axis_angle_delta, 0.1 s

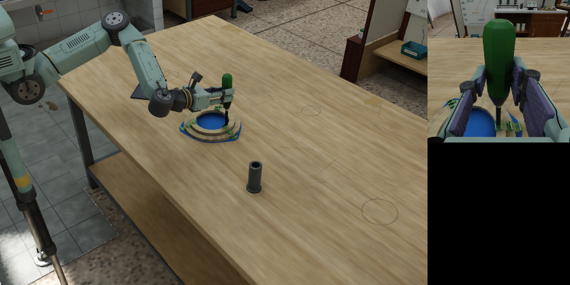R 754 -386 172, 98 -7 -20, -7 -100 1, 33. Base. Camera -43 -1311 927, 49 61 -62, 78 -63 0

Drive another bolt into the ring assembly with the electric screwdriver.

position: 0.0 0.0 -0.3; gripper: 2.0
